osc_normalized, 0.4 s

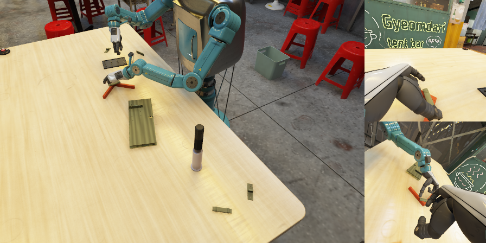R 471 -199 133, -4 6 -100, 49 87 3, 18, tips 17 24 107, 17 70 108, 6 44 74. L 569 -76 55, 3 -71 -71, -100 -4 0, 57, tips 16 2 125, 15 -96 126, 6 -43 74. Base. Camera 780 1070 833, -35 -61 -71, -87 49 1

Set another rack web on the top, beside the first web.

[0.000, 0.000, 0.000, 0.000, 0.000, 0.000, 0.63, 0.000, 0.000, 0.000, 0.000, 0.000, 0.000, 0.000, 0.000, 0.000, -0.008, 0.000, -0.017, -0.001, 0.005, -0.001, -0.18, 0.000, 0.000, 0.000, 0.000, 0.000, 0.000, 0.000, 0.000, 0.000, 0.000, 0.000, 0.000]
